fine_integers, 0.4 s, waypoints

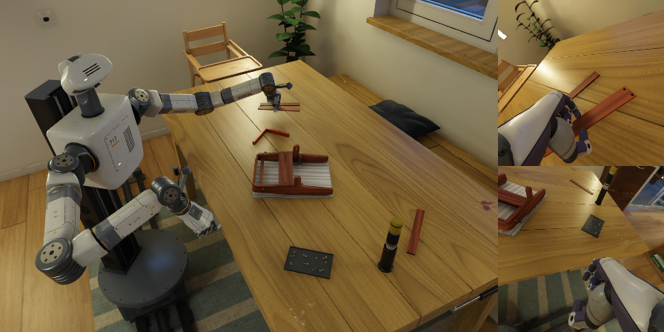R 503 -203 121, -25 25 -93, 96 -1 -27, 24, tips 17 19 106, 17 74 107, 7 43 75, -10 40 66, -21 39 59. L 552 691 40, 6 -6 -100, 3 -100 7, 12, tips 18 -27 107, 18 -65 108, 6 -45 63, -10 -43 56, -22 -41 51. Base. Camera 946 -935 1037, -26 73 -63, 96 28 -7
50317,-20262,12065,-20093,-19190,191,2443,1673,1945,10640,1679,7439,10742,657,4339,7458,-959,4012,6575,-2081,3893,5937,55244,69101,3974,30742,547,917,1243,1759,-2726,10689,1754,-6469,10750,632,-4468,6276,-995,-4252,5615,-2168,-4149,5126,0,0,0

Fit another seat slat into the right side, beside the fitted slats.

52198,-17178,12816,-20190,-15553,271,2443,1668,1942,10638,1681,7443,10738,658,4339,7468,-963,4018,6576,-2073,3950,5873,55708,59293,5967,28645,-226,2936,0,1660,-3426,10289,1878,-5664,10401,633,-4470,6268,-1008,-4279,5603,-2096,-4062,5189,2,1,-1
